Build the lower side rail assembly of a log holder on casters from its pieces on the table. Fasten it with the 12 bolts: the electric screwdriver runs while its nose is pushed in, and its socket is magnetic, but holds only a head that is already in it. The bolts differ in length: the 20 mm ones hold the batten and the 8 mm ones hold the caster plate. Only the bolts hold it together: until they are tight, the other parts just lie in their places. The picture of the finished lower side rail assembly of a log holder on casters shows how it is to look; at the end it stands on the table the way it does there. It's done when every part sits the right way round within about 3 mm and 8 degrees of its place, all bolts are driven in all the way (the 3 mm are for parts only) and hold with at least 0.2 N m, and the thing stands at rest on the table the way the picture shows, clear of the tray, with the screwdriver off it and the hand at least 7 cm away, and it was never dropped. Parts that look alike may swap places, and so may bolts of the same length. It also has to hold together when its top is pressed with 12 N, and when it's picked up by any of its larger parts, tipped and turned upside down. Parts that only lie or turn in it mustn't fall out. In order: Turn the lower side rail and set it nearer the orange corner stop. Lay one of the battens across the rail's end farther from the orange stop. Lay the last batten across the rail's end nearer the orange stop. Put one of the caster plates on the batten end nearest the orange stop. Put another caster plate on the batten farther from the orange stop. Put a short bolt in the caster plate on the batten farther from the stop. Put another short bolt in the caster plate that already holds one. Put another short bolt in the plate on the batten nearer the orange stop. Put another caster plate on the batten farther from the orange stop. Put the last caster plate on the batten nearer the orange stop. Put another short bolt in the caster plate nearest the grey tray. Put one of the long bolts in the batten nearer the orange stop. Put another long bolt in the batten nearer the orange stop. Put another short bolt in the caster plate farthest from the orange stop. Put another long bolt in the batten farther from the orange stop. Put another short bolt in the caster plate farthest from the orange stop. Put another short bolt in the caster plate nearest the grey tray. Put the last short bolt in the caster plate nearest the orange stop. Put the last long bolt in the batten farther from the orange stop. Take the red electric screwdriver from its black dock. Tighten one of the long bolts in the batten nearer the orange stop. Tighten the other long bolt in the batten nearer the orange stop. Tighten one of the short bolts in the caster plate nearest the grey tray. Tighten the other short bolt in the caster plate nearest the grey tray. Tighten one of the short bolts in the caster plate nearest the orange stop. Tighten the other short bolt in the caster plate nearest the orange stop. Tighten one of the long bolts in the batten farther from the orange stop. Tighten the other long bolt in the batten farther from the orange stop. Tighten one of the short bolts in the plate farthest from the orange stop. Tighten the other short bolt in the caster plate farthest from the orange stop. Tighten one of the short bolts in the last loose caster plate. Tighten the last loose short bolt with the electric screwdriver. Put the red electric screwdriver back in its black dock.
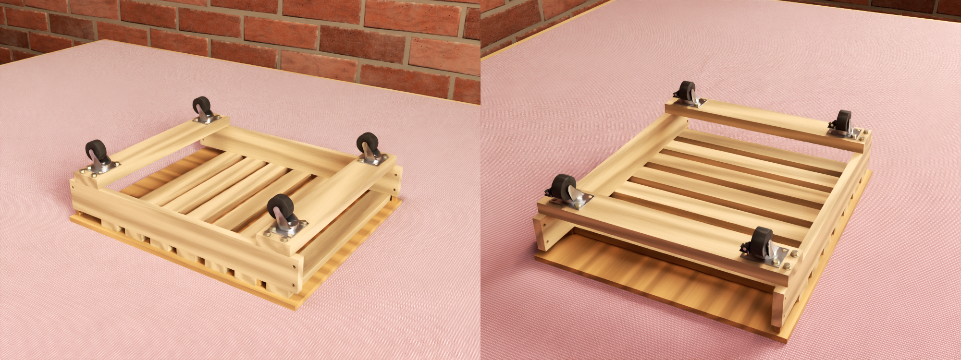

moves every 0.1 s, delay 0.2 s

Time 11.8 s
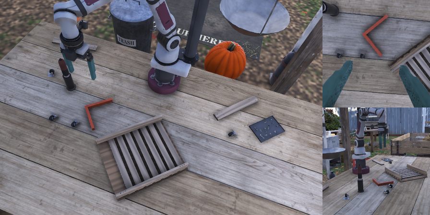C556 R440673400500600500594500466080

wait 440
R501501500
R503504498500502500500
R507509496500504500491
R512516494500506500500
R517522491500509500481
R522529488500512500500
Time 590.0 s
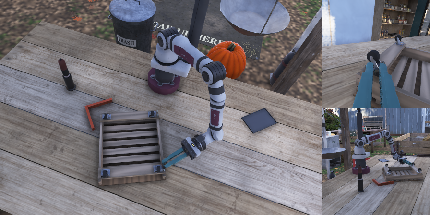C556 R518726335415510448448498585009

R505495503
R506492506499501500504
R503489510496504500500
R497487515492507499500
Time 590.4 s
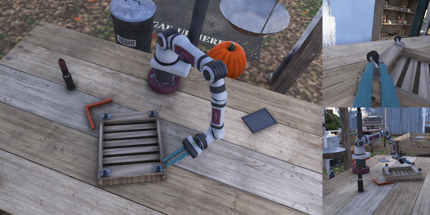C556 R520724336415510448448498585009

R489485521487511499500
R480484525483515499503
R472485529479518499500
R466487532476521500503
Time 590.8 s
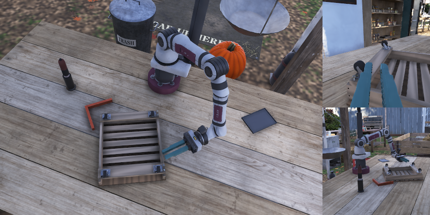C556 R517718344409505458459512590016

R464489533474522501500
R464489534474522501503
R465489535474523502500
R465490534474523503503
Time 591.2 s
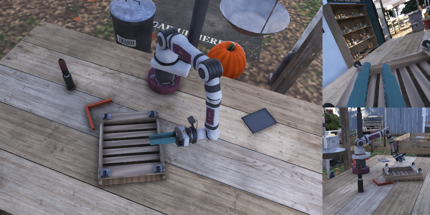C556 R502713357401497486487546588022

R466491533474523504500
R467491532475523504504
R468491531475523505500
R469492531476523506503
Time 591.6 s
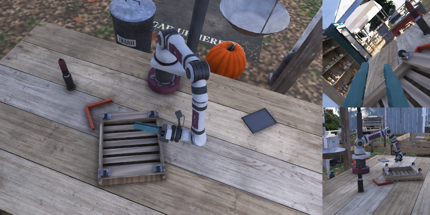C556 R487708371402496521511576564029

R471494531476523507500
R472494531476523508503
R471494531477523508500
R471493530477523508503
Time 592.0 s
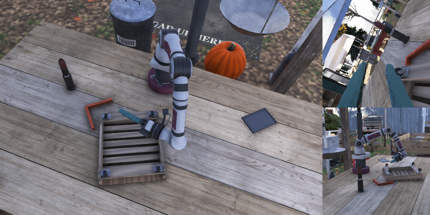C556 R473705384415503553520594526035

R472493529478524509500
R473494528478524509504
R473495527478524510500
R474495526479524510503
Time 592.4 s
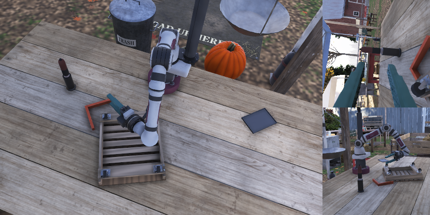C556 R460702396438517577511598487042

R473495525479524510500
R473495525479523510503
R473495525479523511500
R473495524479523511500
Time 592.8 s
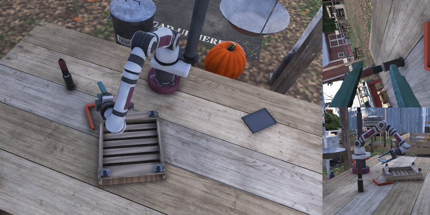C556 R448700407465538586487589455048

R473495524479523511500
R472494524480523512500
R472493523480523512500
R472492522480523512505
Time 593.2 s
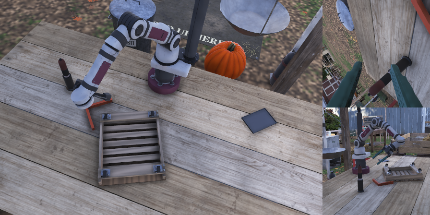C556 R436698417487561578455567440048

R472492520480522512500
R473493519481520511500
R475494518483519510500
R476494517484518510497
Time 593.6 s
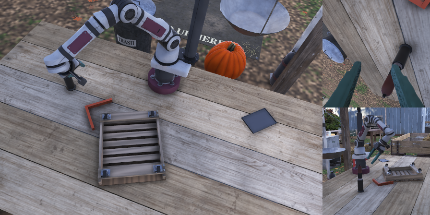C556 R424695426500582558426539445053

R476496515485516510500
R478498514486515509500
R481499513487515508500
R483500513489514507500
